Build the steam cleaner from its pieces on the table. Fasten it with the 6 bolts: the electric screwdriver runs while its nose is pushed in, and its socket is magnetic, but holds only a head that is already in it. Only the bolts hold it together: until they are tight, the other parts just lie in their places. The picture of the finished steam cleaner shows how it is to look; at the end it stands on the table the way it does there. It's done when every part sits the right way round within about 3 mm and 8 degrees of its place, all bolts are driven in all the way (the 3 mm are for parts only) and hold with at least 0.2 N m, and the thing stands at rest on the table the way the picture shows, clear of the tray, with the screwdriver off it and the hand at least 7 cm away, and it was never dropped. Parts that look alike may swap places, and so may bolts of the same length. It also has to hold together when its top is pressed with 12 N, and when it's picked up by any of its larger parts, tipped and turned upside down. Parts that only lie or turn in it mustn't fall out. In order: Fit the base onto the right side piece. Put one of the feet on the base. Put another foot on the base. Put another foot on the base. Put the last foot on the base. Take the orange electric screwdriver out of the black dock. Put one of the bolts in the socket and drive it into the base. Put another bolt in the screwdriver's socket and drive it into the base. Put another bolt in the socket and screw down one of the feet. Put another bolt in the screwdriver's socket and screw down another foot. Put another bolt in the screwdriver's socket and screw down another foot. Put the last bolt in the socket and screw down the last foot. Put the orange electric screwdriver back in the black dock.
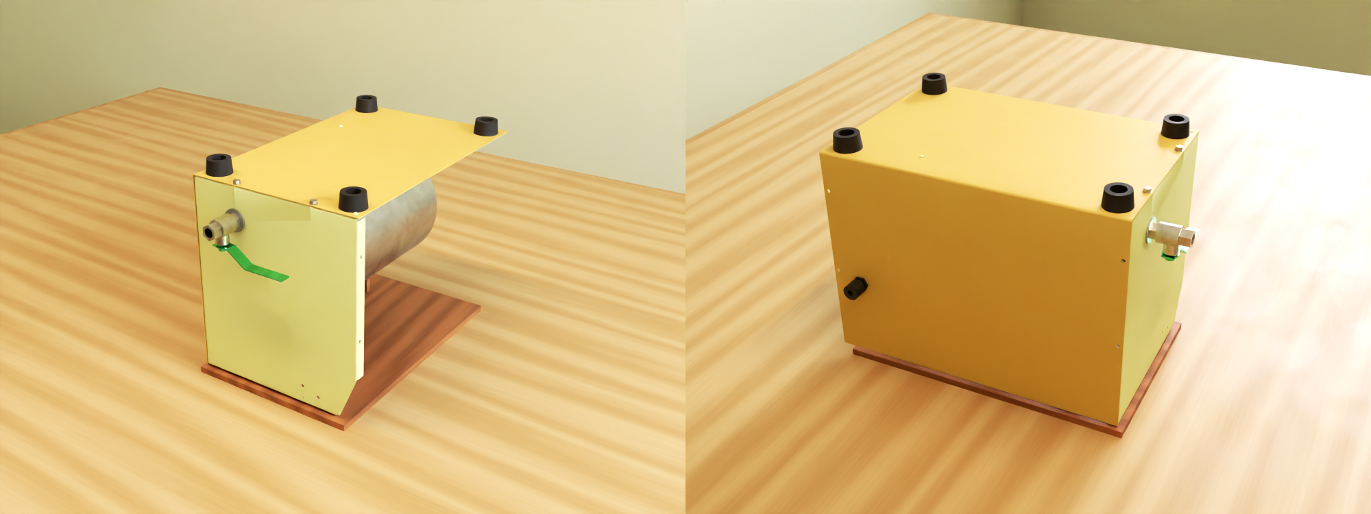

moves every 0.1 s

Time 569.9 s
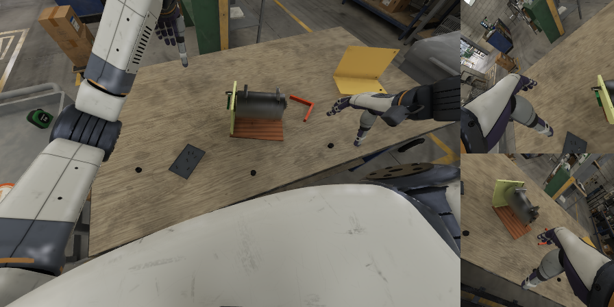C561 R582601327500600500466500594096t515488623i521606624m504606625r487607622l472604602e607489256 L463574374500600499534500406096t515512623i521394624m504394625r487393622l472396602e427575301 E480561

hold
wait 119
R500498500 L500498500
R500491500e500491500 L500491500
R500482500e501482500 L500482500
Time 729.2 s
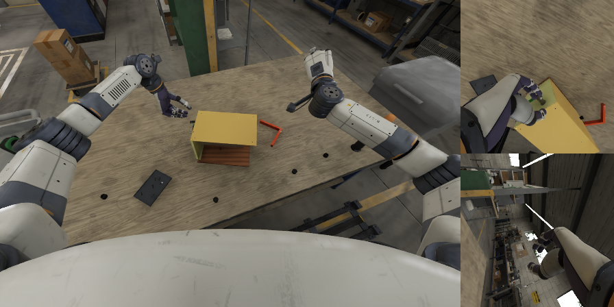C558 R580592399553542574459437566030t515524624i523570625m506569625r490540566l479539559e619588285 L453630384584554492554416493030t515475624i523431625m506431625r490460566l479461559e400583306 E500558

R532545478480515526500e497530479
R529546473479513524500e497528477
R527546469479512523500e497526475
R523544465479511522500e497523474
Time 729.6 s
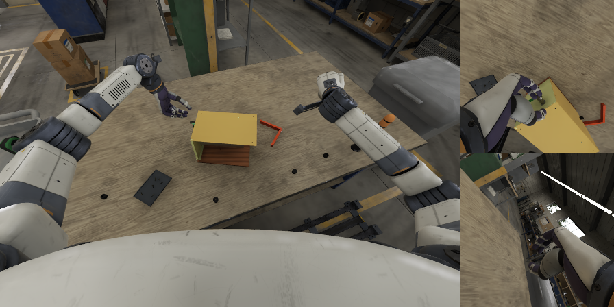C558 R590609389545573551488448585030t515524624i523570625m506569625r490540566l479539559e618599276 L453630384584554492554416493030t515475624i523431625m506431625r490460566l479461559e400582306 E500558

R520542463480509521500e498522474
R517537462481507520500e498519473
R513532462482506518500e498517474
R511527462483505517500e498513475
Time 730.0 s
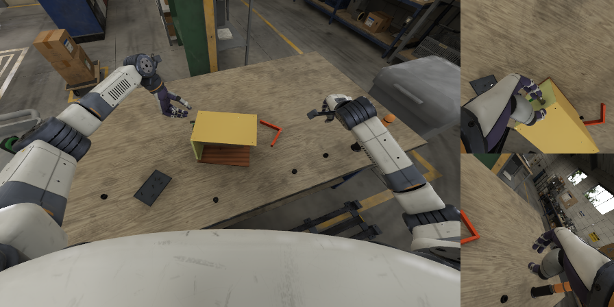C558 R596625373526593525509472595030t515524624i523570625m506569625r490540566l479539559e618607265 L453630384584554492554416493030t515475624i523431625m506431625r490460566l479461559e400582306 E500558

R509524464485503515500e498512477
R507518468488502513500e499509479
R505515471490502511500e499507481
R504510476492501509500e499505485
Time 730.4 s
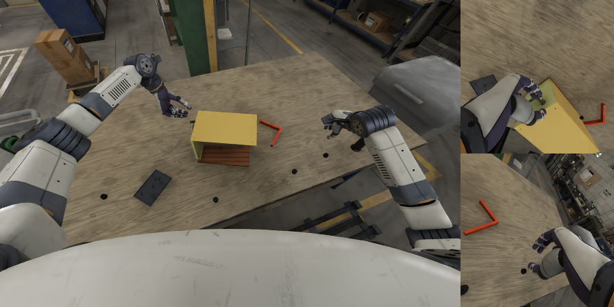C558 R599634357506600506516493598030t515524624i523570625m506569625r490540566l479539559e617611256 L453630384584554492554416493030t515475624i523431625m506431625r490460566l479461559e400583306 E500558

R503507482494500507500
R503505487495500505500e500502492
R502502492497501503500
hold
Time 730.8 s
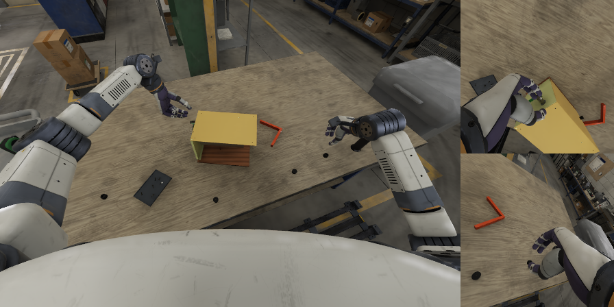C558 R599636352500600500517500599030t515524624i523570625m506569625r490540566l479539559e617612252 L453630384584554492554416493030t515475624i523431625m506431625r490460566l479461559e400582306 E500558

R500500499
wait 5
R500504501
R500513501
R500522500
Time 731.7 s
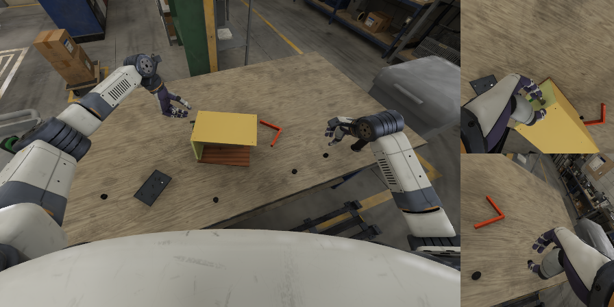C558 R599638353500600500517500598030t515524624i523570625m506569625r490540566l479539559e617612252 L453630384583555492554416493030t515475624i523431625m506431625r490460566l479461559e400582306 E500558

R500525500500499501500
R500523500
R500519500
R500513499
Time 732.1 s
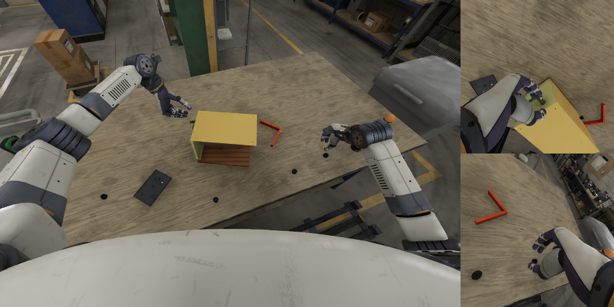C558 R599647353499600500516500599030t515524624i523570625m506569625r490540566l479539559e615615249 L453630384583555492554416493030t515475624i523431625m506431625r490460566l479461559e400582306 E500558

hold
hold
hold
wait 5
L502494496501502501500
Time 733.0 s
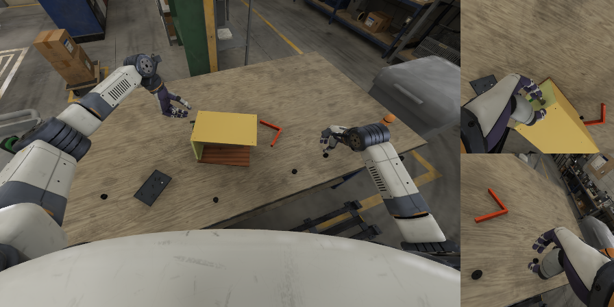C558 R599649352499600500517500599030t515524624i523570625m506569625r490540566l479539559e614615249 L453630384583555492554416493030t515475624i523431625m506431625r490460566l479461559e400582306 E500558

L504484490503505502500
R500500500 L507472483505508504500
R500500500 L510462476507511506500t500501500m500499500
L511459471508514508500
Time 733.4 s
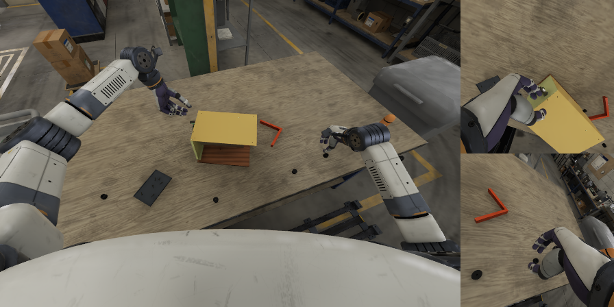C558 R599649352499600500517500599030t515524624i523570625m506569625r490540566l479539559e614615249 L455620378580559488557420483030t515475624i523431625m506431625r490460566l479461559e395580304 E500558

L511462469508515508500
L512469470508515508500
L513473471508515507500i500499500e490486496
L512478471508515508500
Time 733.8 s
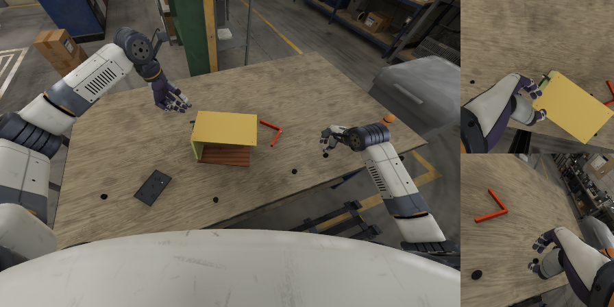C558 R599649352499600500517500599030t515524624i523570625m506569625r490540566l479539559e614615249 L460607365569570481560430462031t515476624i523431625m506430625r490460566l479461559e390574302 E500558

L512483471508515508500
L511490470508515508500
L512495471509515508500
L512500470509515508500
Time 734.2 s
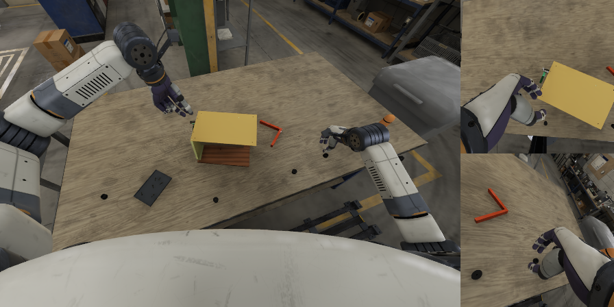C558 R599649352499600500517500599030t515524624i523570625m506569625r490540566l479539559e614615249 L464603353556580477558443442031t515476624i523430625m506430625r490460566l479461559e387572301 E500558

L512505470508515508500
L512511469508515508500
L513516470508515507500
L513520470508515507500
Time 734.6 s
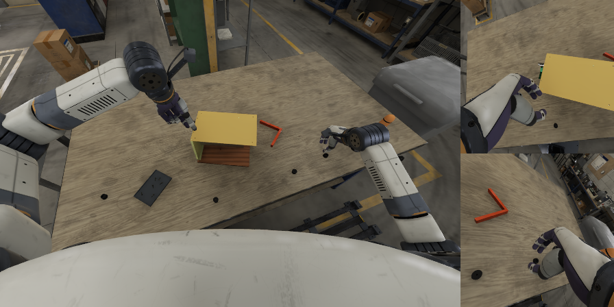C558 R599649352499600500517500599030t515524624i523570625m506569625r490540566l479539559e614615249 L468606343543587477551455427031t515476624i523430625m506430625r490460566l479461559e386573300 E500558

L513525469508514508500e501507499
L513531468509514508500
L513536469509514508500
L512541469508515508500
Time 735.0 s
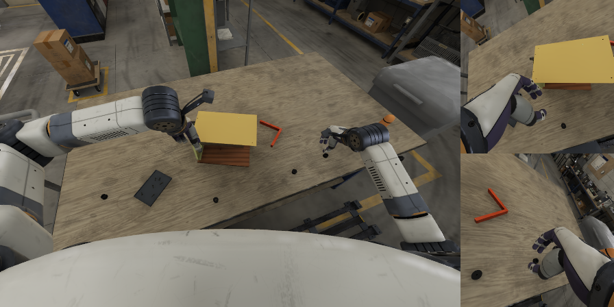C558 R599649353499600500517500599030t515524624i523570625m506569625r490540566l479539559e614615249 L473619329527594481537472412031t515476624i523430625m506430625r490460566l479461559e388577299 E500558

L512544471508514508500
L511545473508513507500e510523499
L511547474507512507500
L509547475507512506500
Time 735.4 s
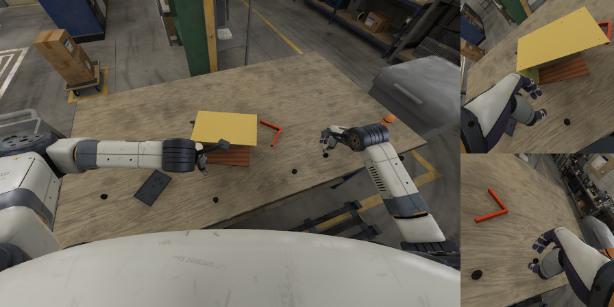C558 R599649352499600500517500599030t515524624i523570625m506569625r490540566l479539559e614615249 L477637318514598488522485404031t515476624i523430625m506430625r490460566l479461559e392586299 E500558

L507548476507511506500
L506547477506510505500e511524494
L507543480505509505500
L507538484505508504500
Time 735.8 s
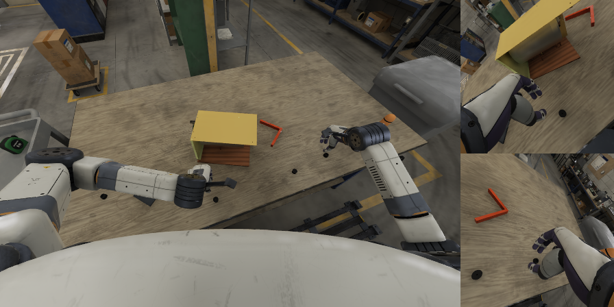C558 R599648353499600500517500599030t515524624i523570625m506569625r490540566l479539559e615615249 L480655309505600495509494401031t515476624i523430625m506430625r490460566l479461559e396596296 E500558

L505533487504506504500
L503527490503505503500e508511496
L503521492502504502500
L503514495
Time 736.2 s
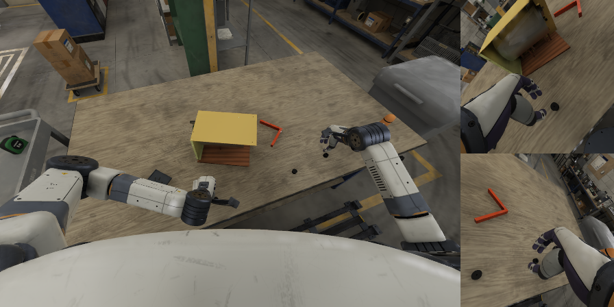C558 R599648353499600500517500599030t515524624i523570625m506569625r490540566l479539559e614615249 L481667305500600499501499400031t515476624i523430625m506430625r490460566l479461559e400602295 E500558

L501507497501501500500
hold
hold
hold
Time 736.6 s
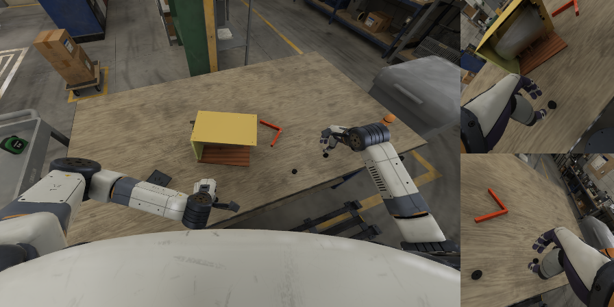C558 R599649352499600500517500599030t515524624i523570625m506569625r490540566l479539559e614615249 L481669304500600500500500400031t515476624i523430625m506430625r490460566l479461559e400603294 E500558

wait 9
Lt500501501i500499501
Lt500508501i499491502m500508495
Lt500520502i496478502m499521480
Lt500529499i494472499m500524464
Lt500527497i494475496m501515462
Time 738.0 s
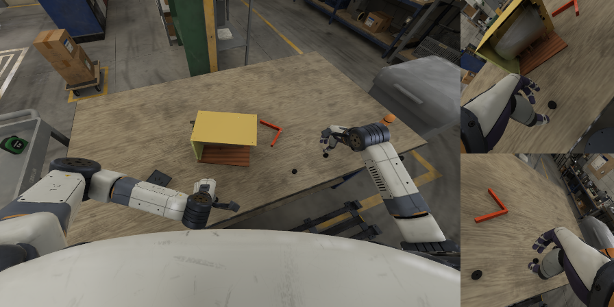C558 R599649352499600500517500599030t515524624i523570625m506569625r490540566l479539559e614615249 L481669304500600500500500400050t515495626i520408627m505451604r490460566l479461559e400603294 E500558

Lt500517497i495486497m501505472
hold
Lm500501494
hold
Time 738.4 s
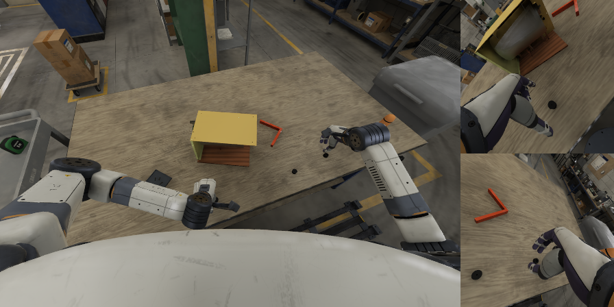C558 R599649352499600500517500599030t515524624i523570625m506569625r490540566l479539559e614615249 L481669304500600500500500400071t515512623i515396624m506456575r490460566l479461559e400603294 E500558

hold
Lt500490501i500510501
Lt500489501i500512501
Lt500486501i500513501
Lt500488500i500511500
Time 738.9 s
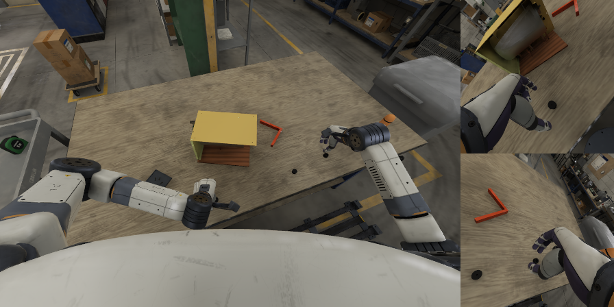C558 R599649352499600500517500599030t515524624i523570625m506569625r490540566l479539559e614615249 L481669304500600500500500400053t515500624i515408626m506456575r490460566l479461559e400603294 E500558

Lt500488500i500511500
Lt500488500i500510500
Lt500488500i500511500
Lt500490500i500511500
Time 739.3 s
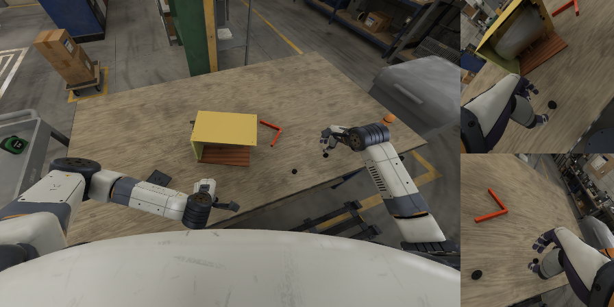C558 R599649352499600500517500599030t515524624i523570625m506569625r490540566l479539559e614615249 L481669304500600500500500400031t515485625i515422626m506457575r490460566l479461559e400603294 E500558

Lt500491500i500506500
Lt500499500i500505499
Lt501487497i502517496m500500498r500499498l500500498
Lt502476493i503527491m500500497r500500497l501500497
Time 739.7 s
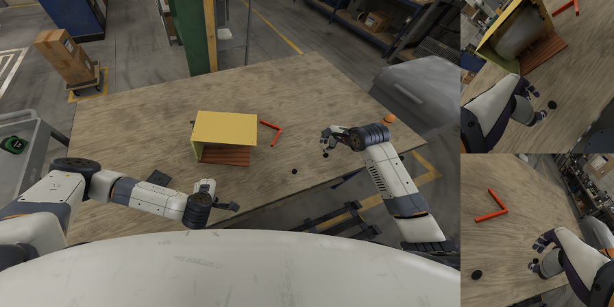C558 R599649352499600500517500599030t515524624i523570625m506569625r490540566l479539559e614615249 L481669304500600500500500400017t515477624i516433625m506457574r490460565l479461559e400603294 E500558

Li503522493m500500497
Lt499509503i498486504m500500502r500500502l500500502
Lt499516504m500500502r500500502l500500502
Lm500500502r500500502
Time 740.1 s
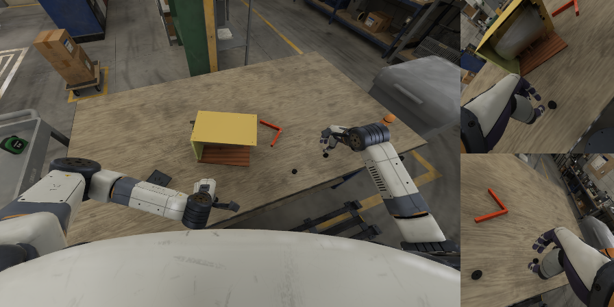C558 R599649352499600500517500599030t515524624i523570625m506569625r490540566l479539559e614615249 L481669304500600500500500400010t515471624i516436625m506457574r490460565l479461559e400603294 E500558

Lr500500501l500500501
hold
hold
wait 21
L500501500
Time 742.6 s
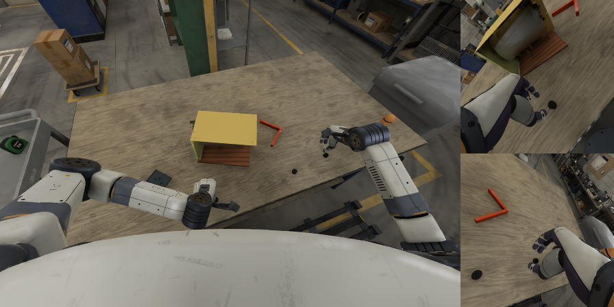C558 R599649352499600500517500599030t515524624i523570625m506569625r490540566l479539559e614615249 L481669304500600500500500400019t515477624i515430626m506457574r490460566l479461560e400603294 E500558

L503508499
L506517497
L508523497e511511498
L506524498
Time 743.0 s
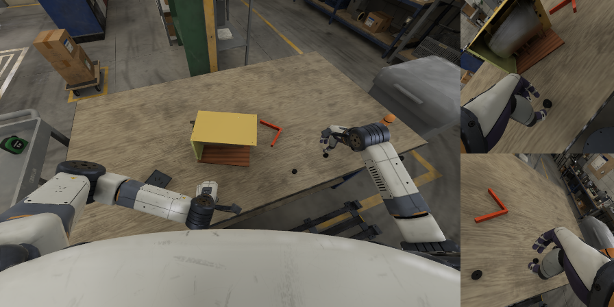C558 R599649352499600500517500599030t515524624i523570625m506569625r490540566l479539559e614615249 L483674304500600500500500400019t515477624i515430626m506457574r490460566l479461560e403606293 E500558

L503520499
L501516498
L500508499
L500503500
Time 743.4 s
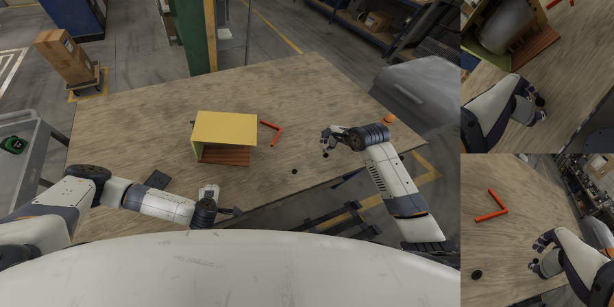C558 R599649352499600500517500599030t515524624i523570625m506569625r490540566l479539559e614615249 L484681303500600500500500400019t515477624i515430626m506457574r490460566l479461560e405609292 E500558

hold
Lt500497501i500505500
Lt500496501i500506500
Lt500495500i500507499
Lt500494500
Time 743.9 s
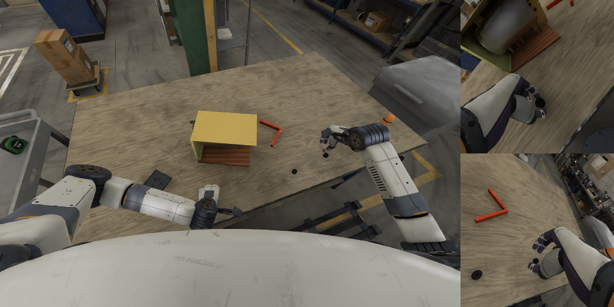C558 R599649352499600500517500599030t515524624i523570625m506569625r490540566l479539559e614615249 L484680303500600500500500400014t515475625i515435626m506457574r490460566l479461560e405609292 E500558

Lt500494499i501506499
Lt502481494i503518494m500500498r500500498l500500498
Lt503471488i505528488m500500497r500500497l501500497
Lt502474490i504525489m500500497
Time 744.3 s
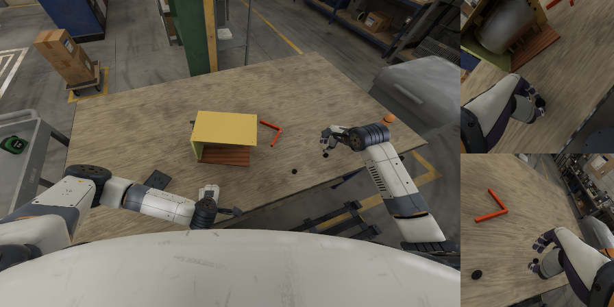C558 R599649352499600500517500599030t515524624i523570625m506569625r490540566l479539559e614615249 L484681303500600500500500400007t515470624i516438625m506457572r490460564l479461558e405609292 E500558

Lt502477492i504524490m500500497r500500497l501499497
Lt503480493i501523491m500500497r500500497
Lt506482494i496521491m500500497l500500498
Lt508484495i497518493m500500497r500500497l500500498
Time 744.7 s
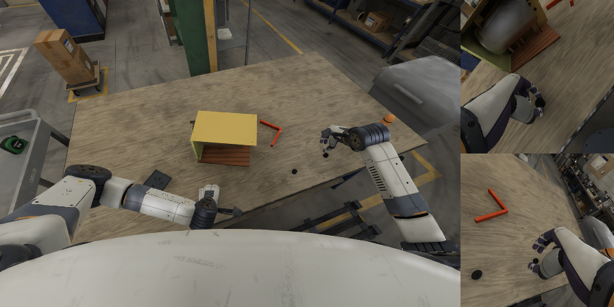C558 R599649352499600500517500599030t515524624i523570625m506569625r490540566l479539559e614615249 L484681303500600500500500400007t512469624i517439625m506457568r490460561l479460555e405609292 E500558

Lt508485496i501515495m500500497l500500498
Lt504486496i502513495m500500497r500499497l500499498
Lt501487496i502513496m500500497l500499498
Lt499487497i502512496m500499498r500499498
